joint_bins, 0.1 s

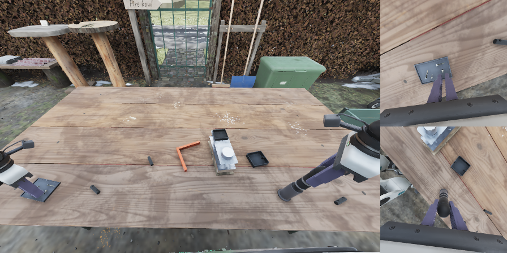R joints 98 97 -96 131 -89 92 -6, 294 -399 181, 0 0 -100, 64 -77 0, 33. L joints 76 83 -101 81 -91 73 -21, 344 589 35, -14 5 -99, -33 -94 0, 10. Torso joints 369. Base. Head -3 46. Camera 150 -4 579, 69 -4 -72, -5 -100 0

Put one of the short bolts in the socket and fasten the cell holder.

128 128 128 128 128 128 128 46 127 127 128 127 128 126 127 17 128 128 128 128 128 128
